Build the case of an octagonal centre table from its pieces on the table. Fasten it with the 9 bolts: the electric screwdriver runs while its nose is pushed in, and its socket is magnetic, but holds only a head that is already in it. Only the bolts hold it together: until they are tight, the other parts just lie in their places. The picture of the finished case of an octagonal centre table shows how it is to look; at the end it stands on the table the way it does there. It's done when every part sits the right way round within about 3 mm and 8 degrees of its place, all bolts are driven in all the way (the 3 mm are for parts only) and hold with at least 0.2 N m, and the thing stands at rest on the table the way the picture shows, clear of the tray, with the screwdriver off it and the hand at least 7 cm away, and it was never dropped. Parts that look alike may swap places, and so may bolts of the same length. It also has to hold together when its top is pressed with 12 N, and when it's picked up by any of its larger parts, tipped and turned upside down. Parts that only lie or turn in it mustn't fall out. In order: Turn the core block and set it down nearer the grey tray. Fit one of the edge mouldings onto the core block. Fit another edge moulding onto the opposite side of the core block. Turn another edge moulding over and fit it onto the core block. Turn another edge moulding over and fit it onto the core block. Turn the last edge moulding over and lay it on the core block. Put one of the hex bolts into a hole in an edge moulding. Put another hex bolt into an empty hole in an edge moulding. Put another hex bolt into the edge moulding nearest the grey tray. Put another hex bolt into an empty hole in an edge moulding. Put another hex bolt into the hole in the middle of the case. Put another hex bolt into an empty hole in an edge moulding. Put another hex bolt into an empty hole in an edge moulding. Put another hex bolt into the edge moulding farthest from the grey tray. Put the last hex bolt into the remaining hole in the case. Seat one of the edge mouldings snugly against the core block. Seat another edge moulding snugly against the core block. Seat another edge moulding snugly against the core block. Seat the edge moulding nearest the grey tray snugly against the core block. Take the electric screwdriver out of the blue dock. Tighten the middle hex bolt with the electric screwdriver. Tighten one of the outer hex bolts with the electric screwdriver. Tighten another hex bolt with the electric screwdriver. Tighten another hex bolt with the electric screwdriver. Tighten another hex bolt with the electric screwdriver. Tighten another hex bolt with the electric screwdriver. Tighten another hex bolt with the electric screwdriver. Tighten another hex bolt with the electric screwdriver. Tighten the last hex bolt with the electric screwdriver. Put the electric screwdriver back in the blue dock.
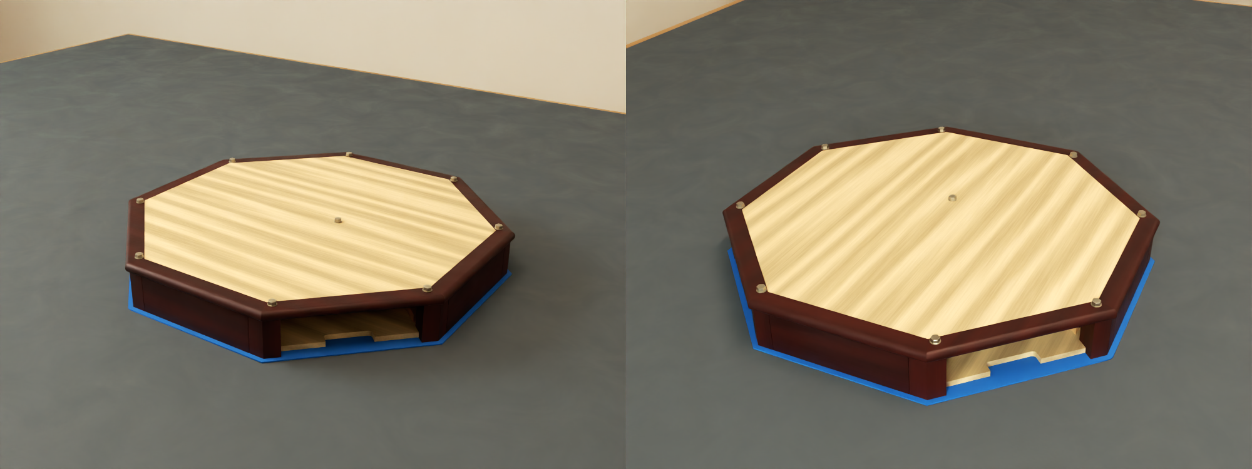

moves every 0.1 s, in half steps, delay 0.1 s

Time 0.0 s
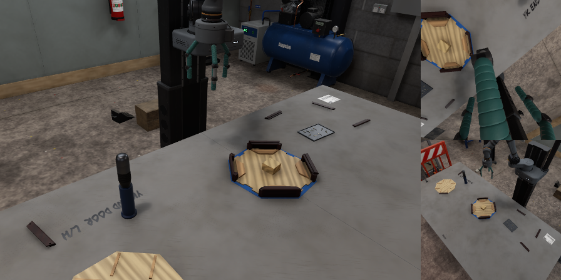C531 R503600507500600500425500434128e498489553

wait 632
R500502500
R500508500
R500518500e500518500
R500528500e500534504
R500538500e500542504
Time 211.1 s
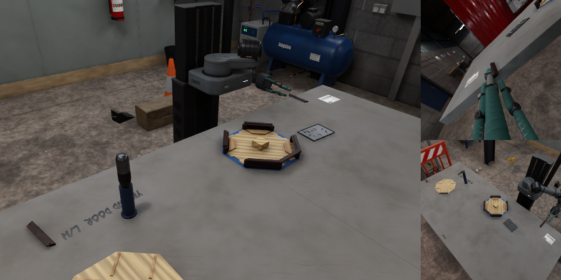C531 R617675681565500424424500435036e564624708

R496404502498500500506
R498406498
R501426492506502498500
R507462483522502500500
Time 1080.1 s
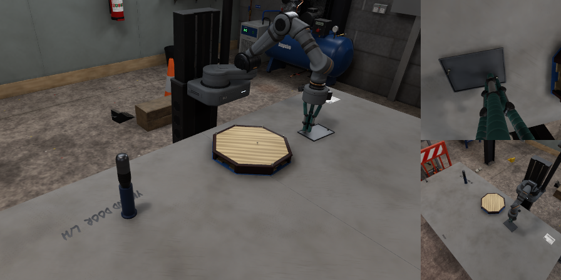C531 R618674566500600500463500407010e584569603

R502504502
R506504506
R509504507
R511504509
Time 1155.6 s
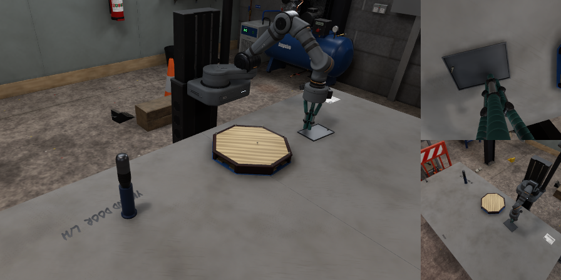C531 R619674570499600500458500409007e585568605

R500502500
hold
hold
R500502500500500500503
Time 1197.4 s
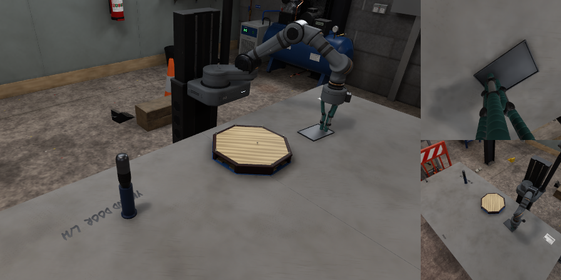C531 R639675570500600500427500431011e596577602

R500508500
hold
hold
hold
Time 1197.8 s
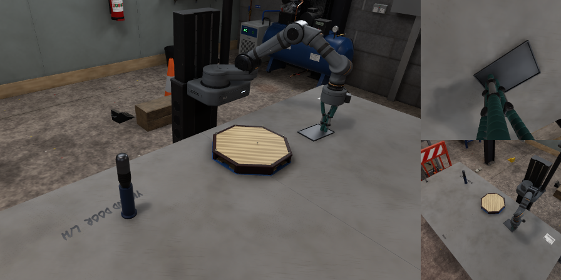C531 R639676570500600500428500430005e597577602

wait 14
R498494502500498500500
R495486508500490500500
R484486523500468500500
R475492538500446502500e482478533
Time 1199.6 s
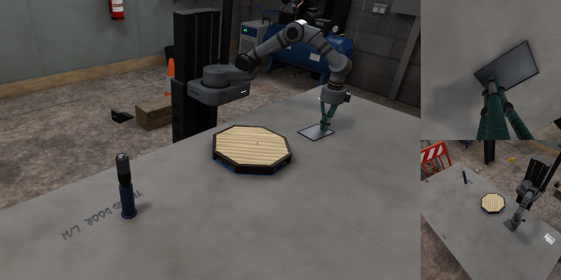C531 R639675571500600500431500428005e596576603

R476502534500452502500
R485508521500472502500
R494510506500488502500
R498508502
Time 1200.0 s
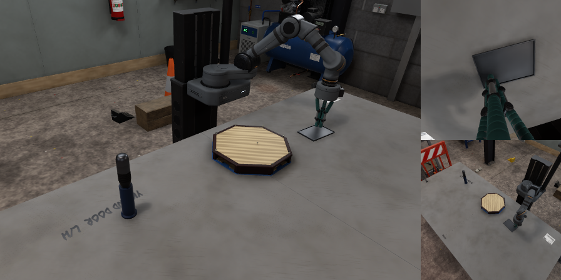C531 R634675577499600500457500410005e593572608

R498506502
R498504502500500498514
R500504500
hold
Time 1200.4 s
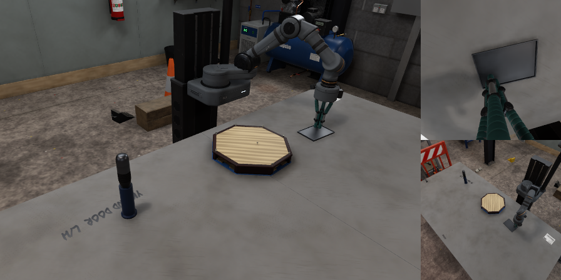C531 R634676578499600500458500409006e593572608

R500504502500500502495
hold
R498504504
hold
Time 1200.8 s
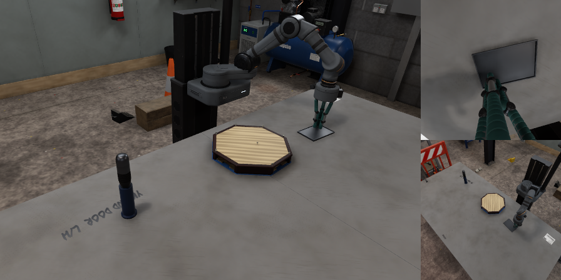C531 R634676578499600500459500409009e593572608

hold
R498502504
hold
R498500504
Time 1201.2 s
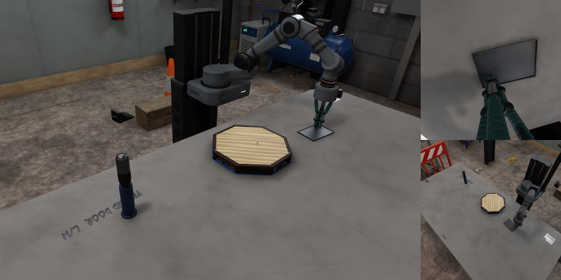C531 R634676578500600500458499409007e593572609

hold
R498500504
hold
hold
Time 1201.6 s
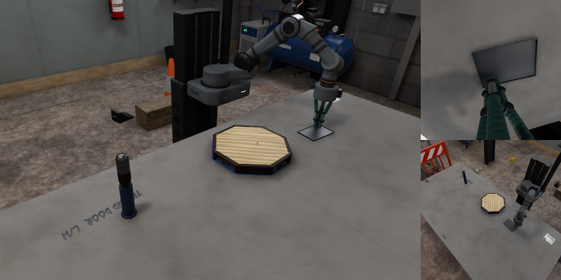C531 R634676578499600499459499409008e593572609

hold
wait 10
R498498502
R498496502
R498496502
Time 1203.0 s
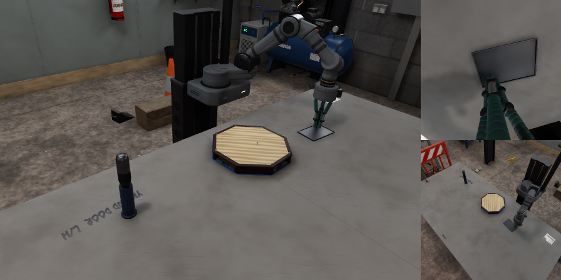C531 R634676578499600499459499409008e593572609

R498496502
R498498504
R498498504
R498498504
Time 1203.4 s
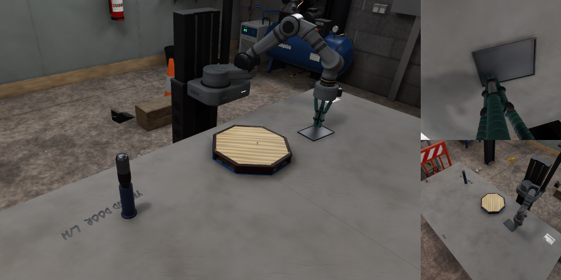C531 R633675578499600499459499409008e593571609

R498496504
hold
R498498502
R498498500
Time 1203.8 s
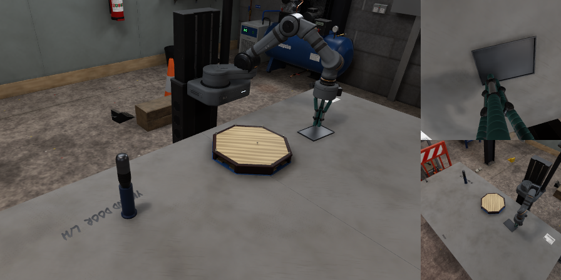C531 R633674579499600500458499409007e592571610

R498498502
R498498502
hold
R500498500
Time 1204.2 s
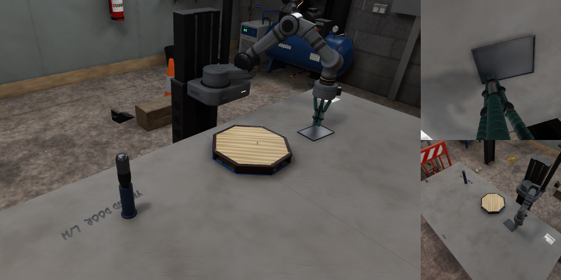C531 R633674580499600500458499409007e592571610

R500500502
hold
R500502500
R500502498500500500503
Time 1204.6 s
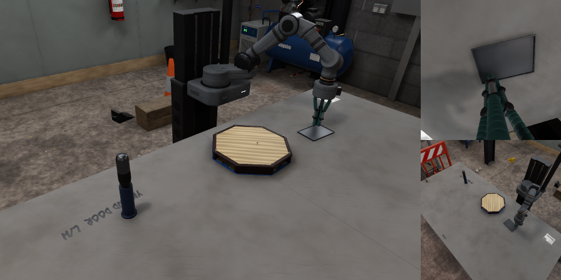C531 R633674580499600500458499409007e592570610

R500500498500500500497
R500500500
hold
hold
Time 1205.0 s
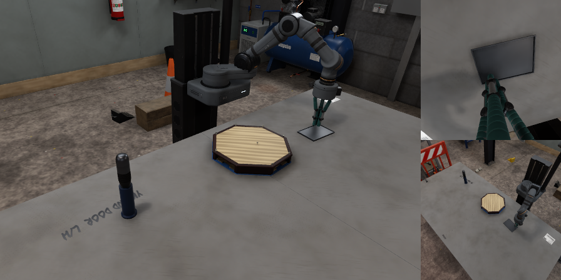C531 R633674580499600500458499409006e592571610

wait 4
R500498500
hold
R500494500
R500488500
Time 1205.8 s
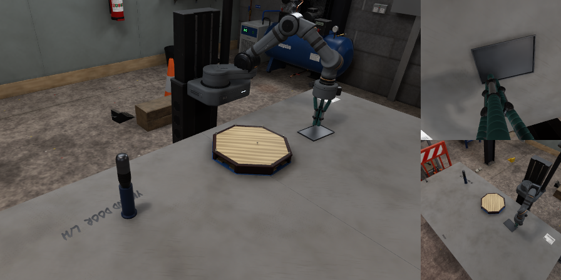C531 R633674580499600500459499409006e592570610

R500488500
R500490500
R500494500
hold
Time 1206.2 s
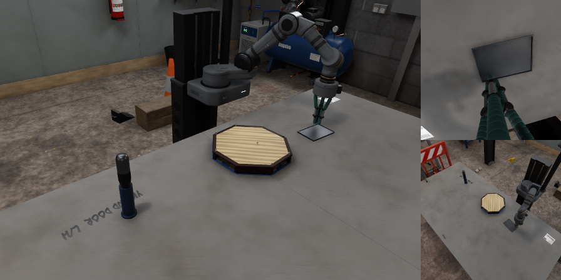C531 R633672580499600500458499409006e591570611

hold
hold
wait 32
R498486498
R496466496
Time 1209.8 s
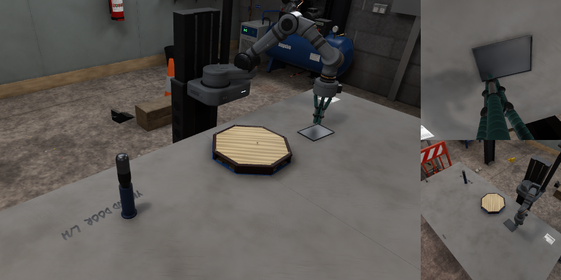C531 R633671580499600500458499409006e591569611

R491454491500502500500
R483452485
R472458474502504500500
R459468461502506500500
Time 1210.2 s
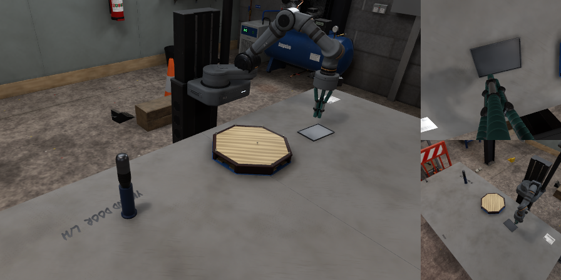C531 R630661577500600500457499409006e587566611

R444482446500510500500
R433494435500512500500
R429500431500512502500
R427502429500512502500
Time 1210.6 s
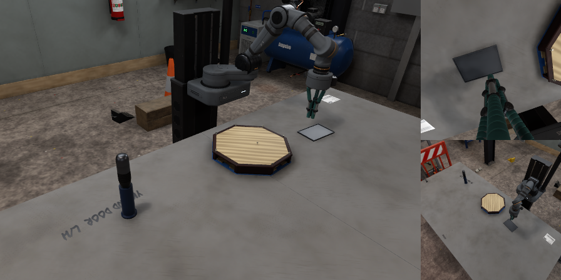C531 R617658565500600500451500413006e580562606

R427502429500512502500
R427500429500512500500
R427498431500512500500e471506462
R425498431500514502500
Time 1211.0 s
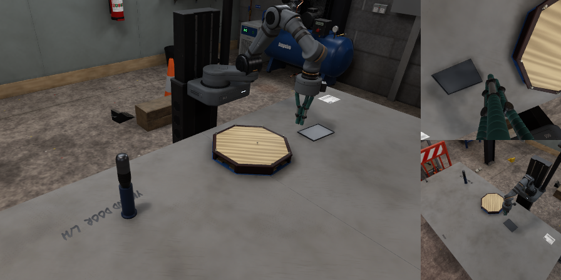C531 R601658549500600500443500418006e573561597

R425500431498514502500
R427500429498512500500
R427500429500512500500
R429502429500512500500
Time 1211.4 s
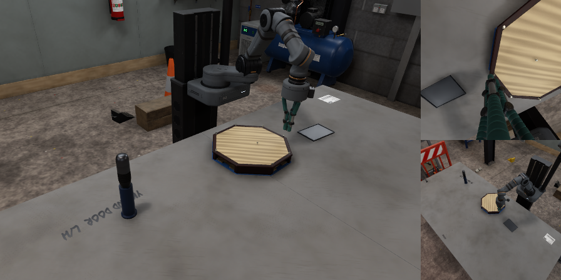C531 R585658534500600500435500424006e567563587

R429502429500512500500
R427500429498512502500
R425500429498512502500
R427500429498512500500
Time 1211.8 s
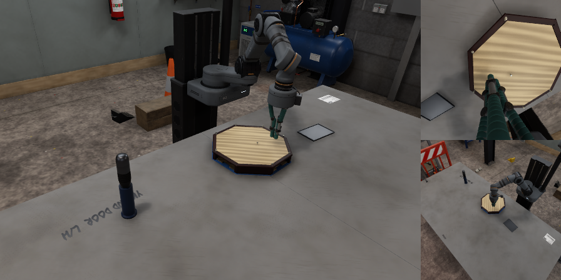C531 R569658519499600501428500430006e559565575

R427500429500514500500
R427498429500514500500
R427500429498512500500
R427500431498512500500
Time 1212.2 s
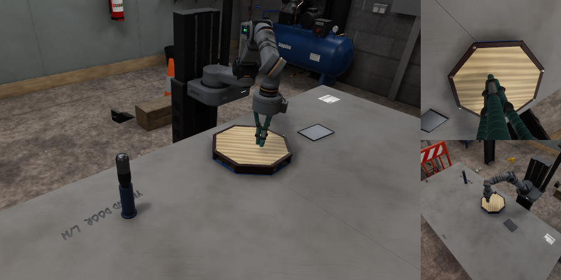C531 R552658503499600501422500438006e550569562

R429500431498512500500e453536439
R429500429498512498500
R437506438498510498500
R453512455498508500500
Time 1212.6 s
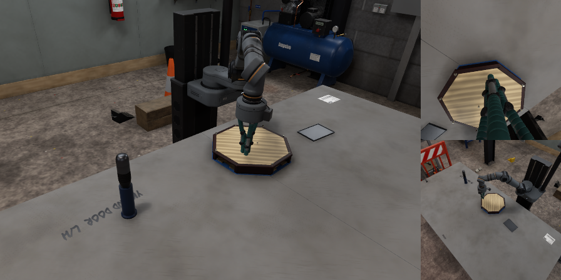C531 R537658488499600501416500445006e539577548

R476522474
R491528489
R498522494
R500510498
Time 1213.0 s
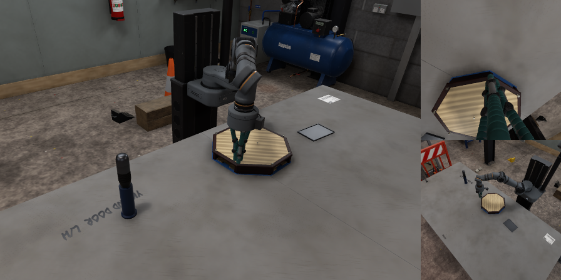C531 R532663483499600501415500447006e534582542

hold
hold
hold
hold
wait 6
